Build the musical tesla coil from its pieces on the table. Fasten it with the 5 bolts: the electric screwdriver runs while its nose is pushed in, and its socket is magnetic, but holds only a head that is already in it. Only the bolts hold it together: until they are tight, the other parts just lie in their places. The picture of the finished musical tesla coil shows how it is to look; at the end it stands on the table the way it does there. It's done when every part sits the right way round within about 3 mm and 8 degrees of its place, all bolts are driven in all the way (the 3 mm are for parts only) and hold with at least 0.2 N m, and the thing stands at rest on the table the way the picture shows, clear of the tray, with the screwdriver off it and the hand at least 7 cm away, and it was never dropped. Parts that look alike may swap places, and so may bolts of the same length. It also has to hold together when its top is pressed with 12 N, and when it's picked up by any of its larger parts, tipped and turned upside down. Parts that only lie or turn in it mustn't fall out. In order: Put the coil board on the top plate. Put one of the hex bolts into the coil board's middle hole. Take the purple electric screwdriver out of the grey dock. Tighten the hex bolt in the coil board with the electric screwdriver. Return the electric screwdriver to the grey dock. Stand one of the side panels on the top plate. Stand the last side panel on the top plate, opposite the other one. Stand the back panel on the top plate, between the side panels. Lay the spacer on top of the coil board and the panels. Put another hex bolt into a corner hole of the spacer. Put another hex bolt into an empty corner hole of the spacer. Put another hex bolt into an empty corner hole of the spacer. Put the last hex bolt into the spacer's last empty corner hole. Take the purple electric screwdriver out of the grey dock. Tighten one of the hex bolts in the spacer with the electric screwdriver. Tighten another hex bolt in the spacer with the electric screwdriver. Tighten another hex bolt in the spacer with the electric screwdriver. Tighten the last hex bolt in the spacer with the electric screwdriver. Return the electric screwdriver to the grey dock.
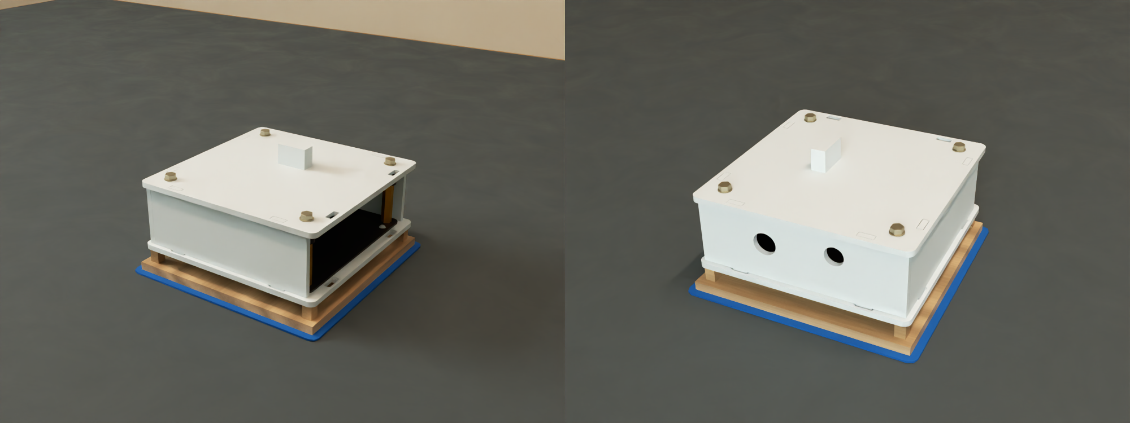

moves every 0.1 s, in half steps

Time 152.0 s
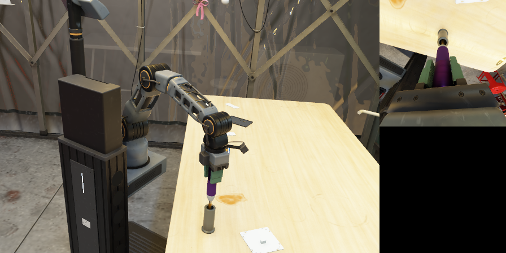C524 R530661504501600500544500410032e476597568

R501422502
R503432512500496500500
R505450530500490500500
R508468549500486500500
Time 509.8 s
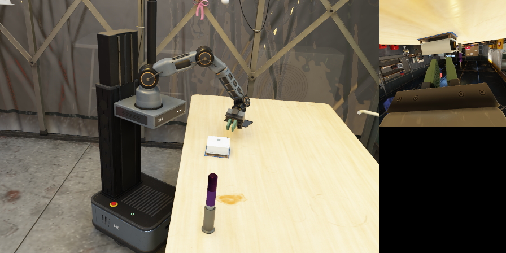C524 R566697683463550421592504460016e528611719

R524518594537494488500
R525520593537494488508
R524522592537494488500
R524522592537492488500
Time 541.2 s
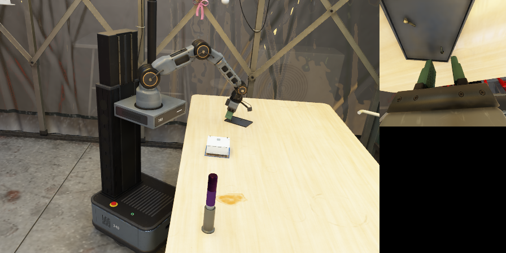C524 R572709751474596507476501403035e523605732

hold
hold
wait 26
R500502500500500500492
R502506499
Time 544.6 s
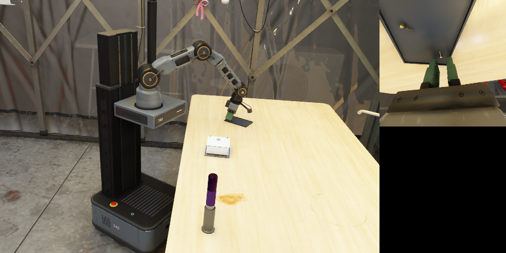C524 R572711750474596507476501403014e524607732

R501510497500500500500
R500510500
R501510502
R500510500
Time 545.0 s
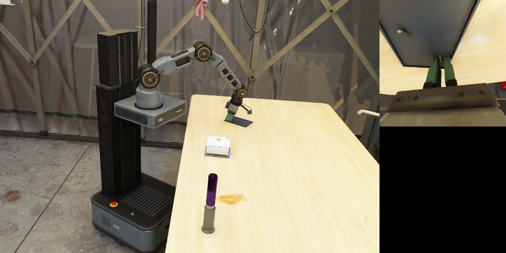C524 R572713750474596507476501403011e524608732

R499498498
hold
hold
hold
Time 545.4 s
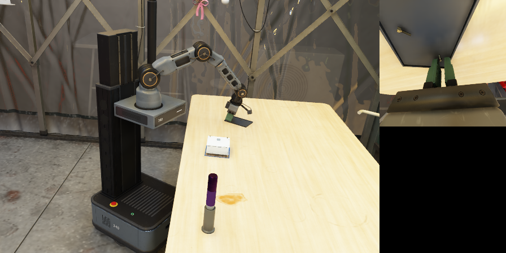C524 R572713749474596507476501403011e524608732

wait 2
R501500502
R499500503
hold
R499500503
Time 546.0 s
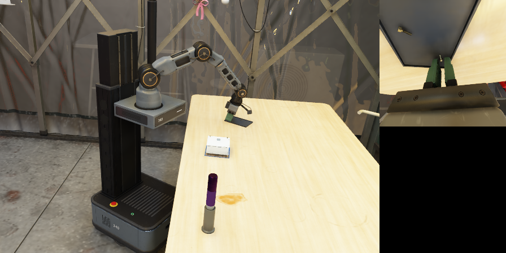C524 R572713750474596507476501403011e524608732

R499500503500500500489
R498500501
hold
hold
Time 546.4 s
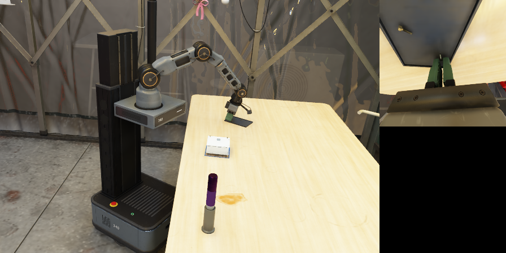C524 R572713750474596507476501403006e524608732

hold
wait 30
R500498500
R498488494501504497500
R497478485502508496500
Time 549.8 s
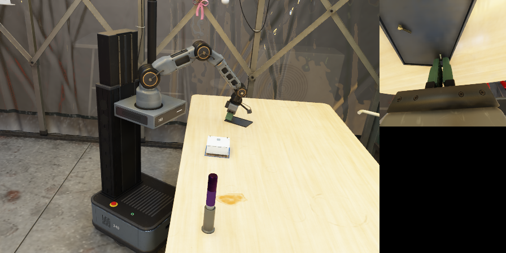C524 R571711749475596508474502403006e524607732

R496468469506518494500
R497466452508528490500
R495464434510538486500
R493462421515544486500
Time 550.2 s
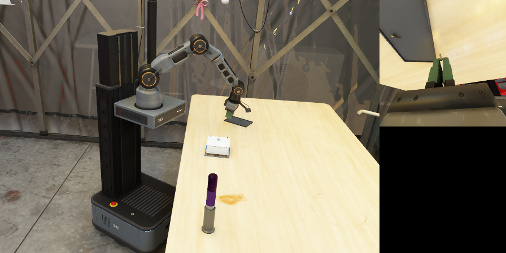C524 R571704738487597520453511413006e519597724

R495462412519550485500
R496464410521552489500
R493466409524552489500
R491466410525550491500
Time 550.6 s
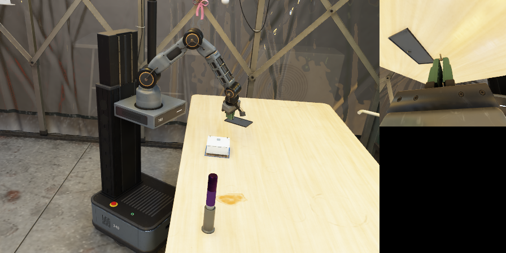C524 R569696717507593537425529441006e512587709

R489466414529550493500
R490470418530548495500
R492474422530548495500
R491476424533548495500
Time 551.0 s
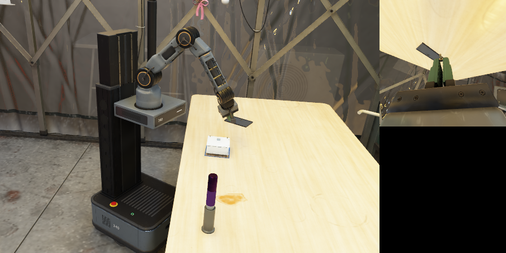C524 R567690700528582551412542480006e505583697

R489476426535546499500
R491474427538542499500
R491474427540540500500
R489476426542538501500
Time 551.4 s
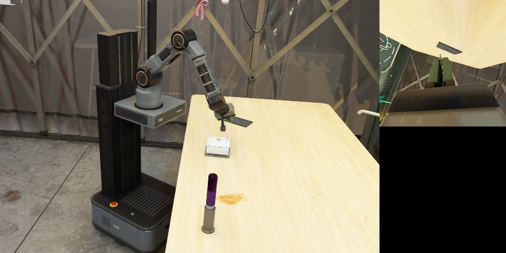C524 R565684683546565561412543522006e500584685

R488482424546534501500
R488490424549530501500
R491498420552524499500
R493506416553518497500
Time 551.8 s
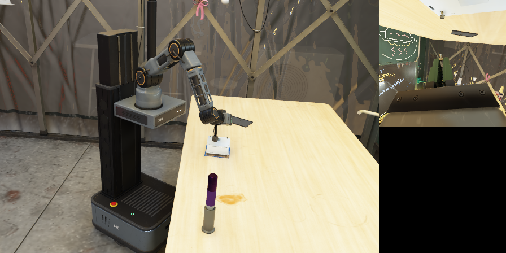C524 R562682666560539570420528553006e498593671

R493514413555512493500
R492518412557508492500
R493522416552504492500
R491526424543500493500
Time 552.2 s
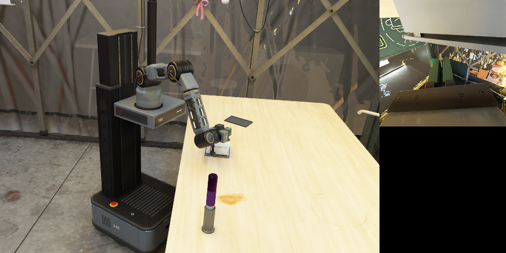C524 R560686647565506576424509564006e497615655

R493528442534500494500
R496526462524500496500
R500522481513500498500
R500518493506500498500
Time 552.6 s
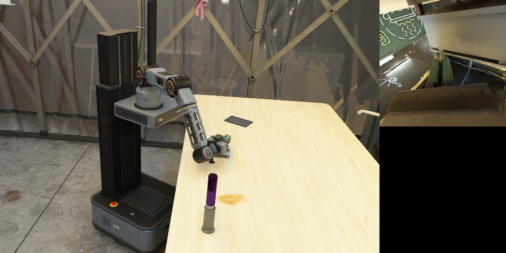C524 R559691639564493576424501565006e497632650

hold
R500504500
hold
hold
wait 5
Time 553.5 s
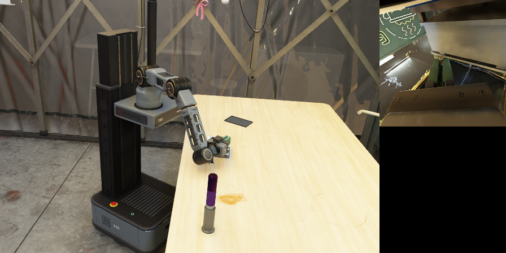C524 R559692639564492576424501565006e497634650

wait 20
R497502499
R497506499
R496506498502502499500
R496506498
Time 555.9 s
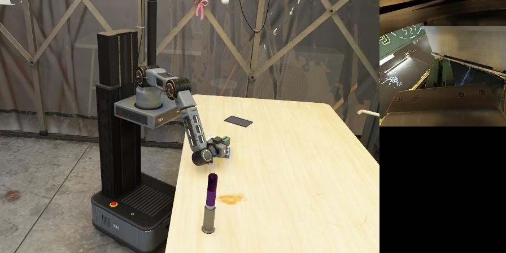C524 R559693639565491576424501565006e496635650

R497506499
R499506498
R499504498
R500504500
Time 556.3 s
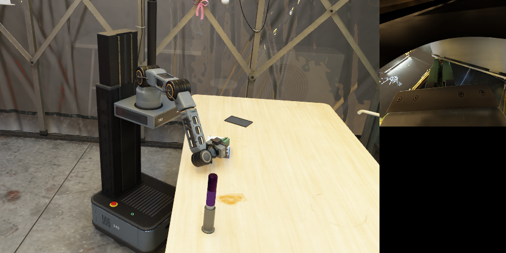C524 R558694638565491576424501565006e496636649

R500504500
R502504499
R500504500
R500504500
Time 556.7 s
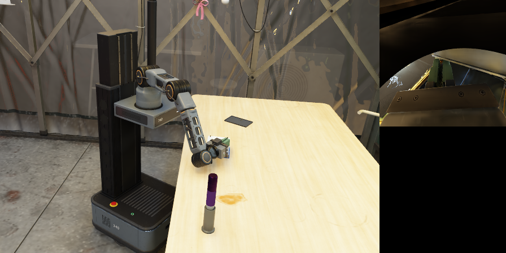C524 R558695638565491576424501565006e496636649

R500506500
R500508500
R500512500
R500500500
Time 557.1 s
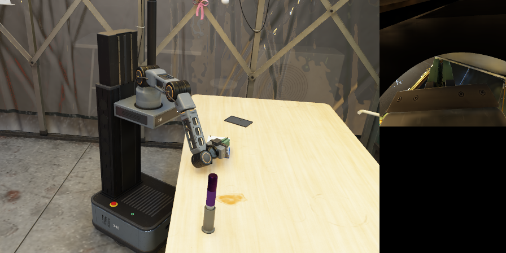C524 R558695638565490576424502565006e496637649

hold
hold
hold
hold
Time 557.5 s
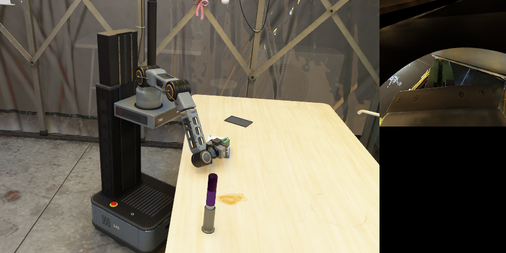C524 R558695638565491576424501565006e496636649

hold
hold
hold
hold
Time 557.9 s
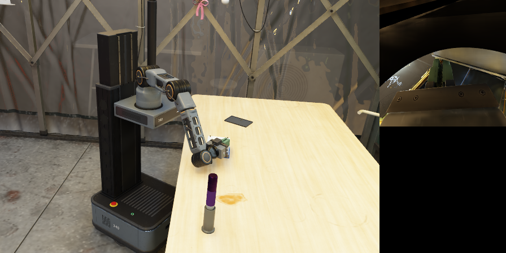C524 R558695638565491576424501565006e496636649

hold
hold
hold
hold
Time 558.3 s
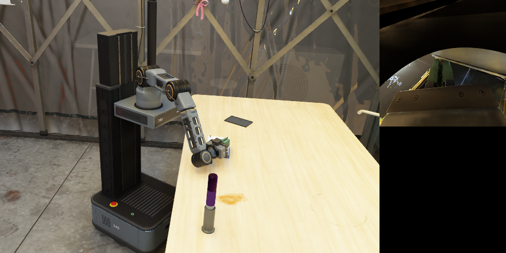C524 R558695638565491576424501565006e496636649

hold
hold
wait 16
R500498500
R501496502
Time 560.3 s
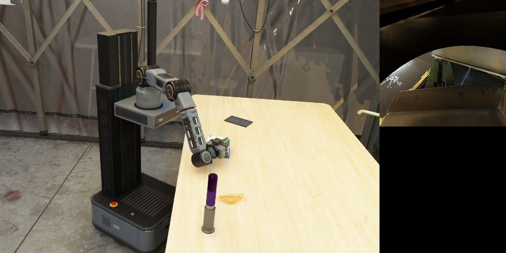C524 R558694638565491576424501565006e496636649

hold
R502498499
hold
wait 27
R499500503500498500500
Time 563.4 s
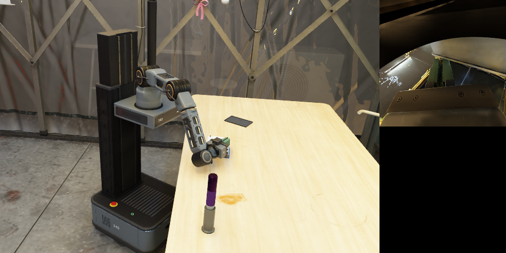C524 R559694638565491576424501565006e496636649

R499500506
R501502504501498502500
R501504502
R500506500
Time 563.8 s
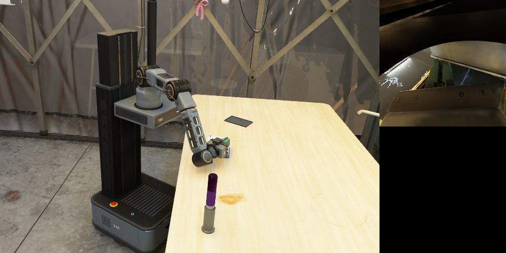C524 R559694639564491577423500564006e497636650

R500506500
R500506500
R500510500500500500500
hold
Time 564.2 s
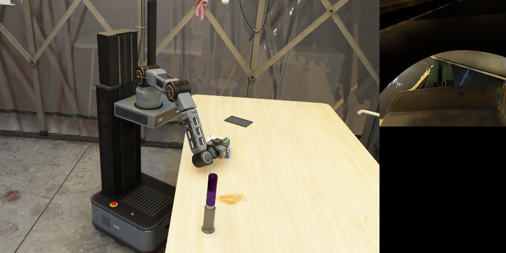C524 R558695639564490577423501564006e497637650

R500500500
hold
hold
hold
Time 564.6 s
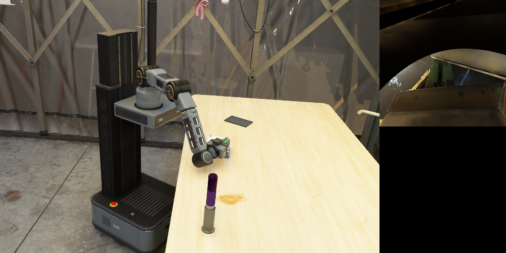C524 R558695639564491577423500564006e497637650

hold
hold
hold
hold
hold
hold
hold
hold
hold
hold
hold
hold
hold
hold
hold
hold
hold
hold
hold
hold
hold
hold
hold
hold
hold
hold
R500502500
hold
hold
R499502498
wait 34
R499502498
hold
R499502498
hold
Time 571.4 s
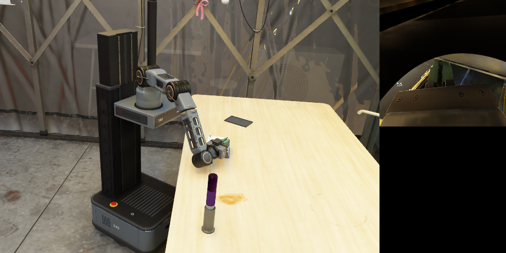C524 R558695639564491576423501564006e496637649

hold
R499500498
hold
hold
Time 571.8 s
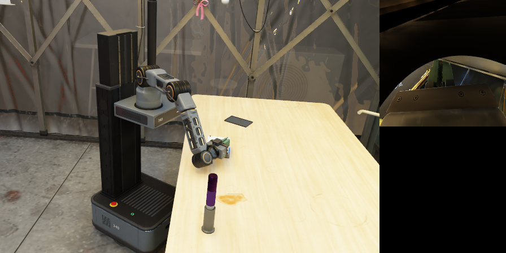C524 R558695639564491576423500564006e496637649

hold
hold
hold
hold
R499502498
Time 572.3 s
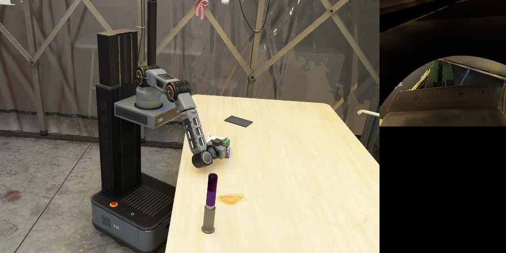C524 R558695639564491576423500564006e496637649

R499504498
R499504498
R499504498
R499504498
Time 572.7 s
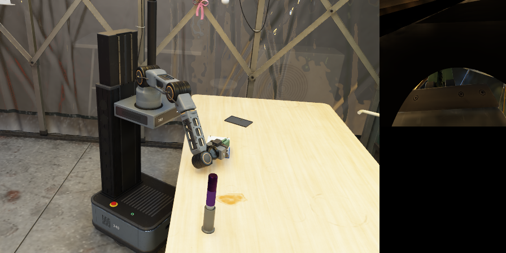C524 R558696639564491577423500564006e496638649

R500504500
R500504500
R500504500
hold
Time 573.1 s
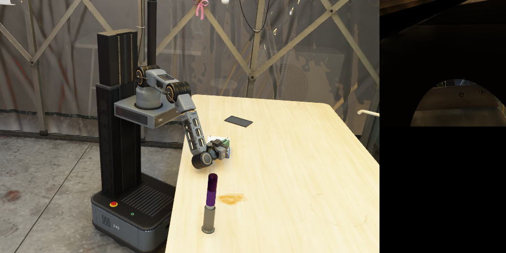C524 R558696638564491576423501564006e496639649

hold
hold
hold
hold
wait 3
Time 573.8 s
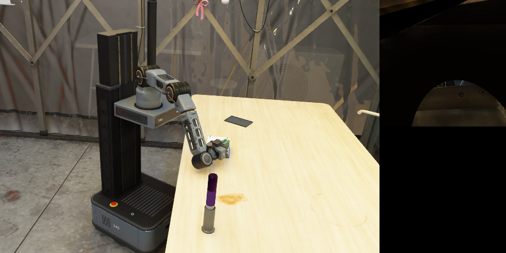C524 R558696638564491577423501564006e496639649

hold
hold
hold
hold
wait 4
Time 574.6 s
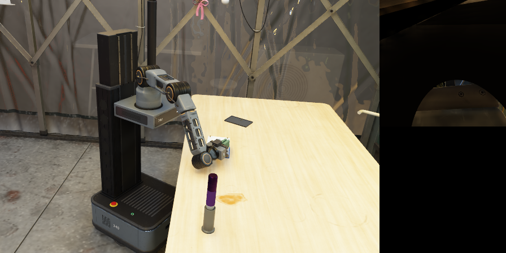C524 R558696638564491576423501564006e496639649

hold
hold
hold
hold
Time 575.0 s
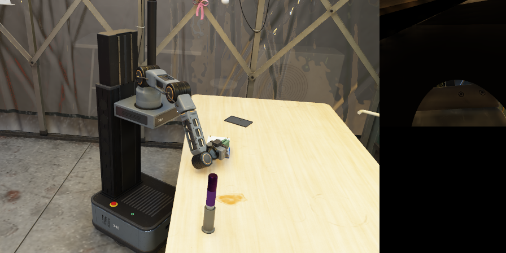C524 R558696638564491576423501564006e496639649

hold
hold
hold
hold
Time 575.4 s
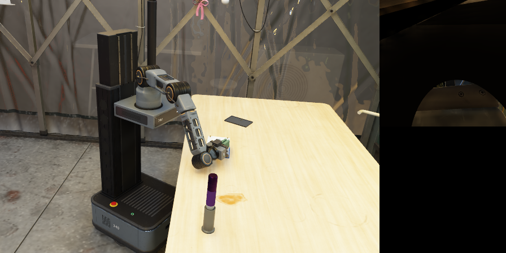C524 R558696638564491576423501564006e496639649

hold
hold
hold
R500504500500500500514
R500504500500500500506
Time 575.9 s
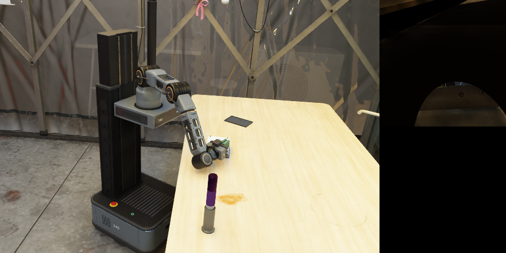C524 R558696638564490576423501564006e496639649

hold
hold
R498502501
R498494501
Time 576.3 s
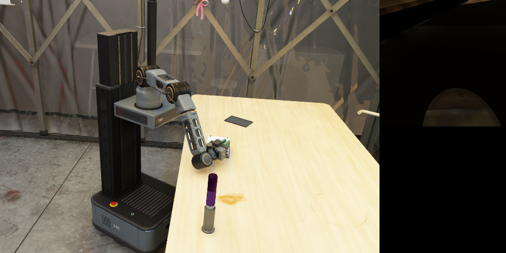C524 R558696638564490576423501564012e496639649

R498488501
R501482502
R503482501
R501484502
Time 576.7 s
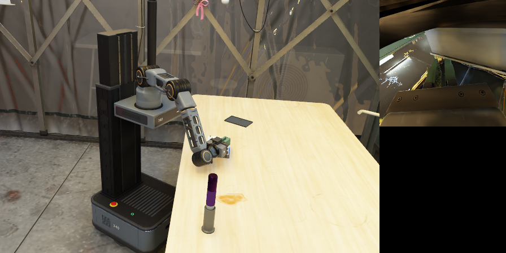C524 R558693639564491576423501564012e496636649

R498488501
R500492500
hold
R500500500
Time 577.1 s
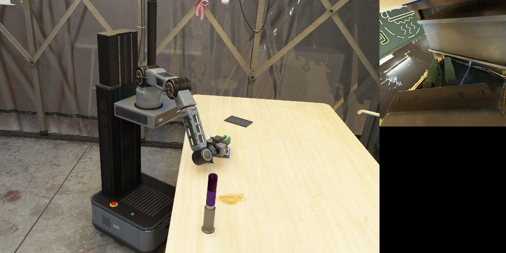C524 R558691639564491576423501564012e496634650

hold
hold
hold
hold
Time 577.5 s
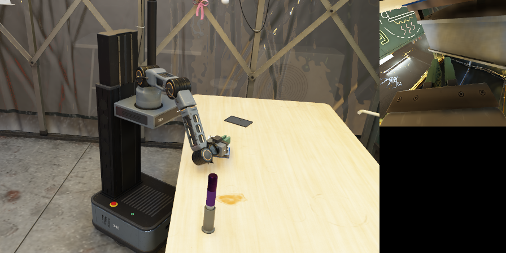C524 R558691639564491576423501564012e496634650

hold
hold
hold
hold
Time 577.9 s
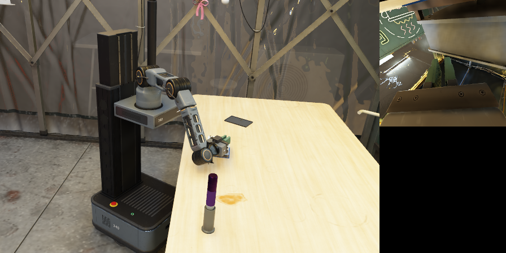C524 R558691639564491576423501564012e496634650

hold
hold
hold
hold
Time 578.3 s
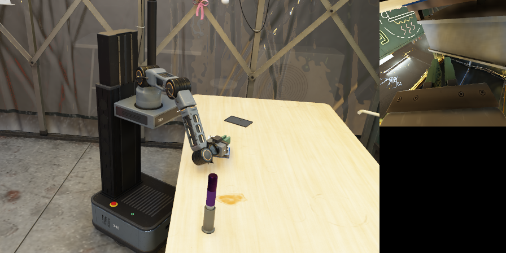C524 R558691639564491576423501564012e496634650

hold
hold
hold
hold
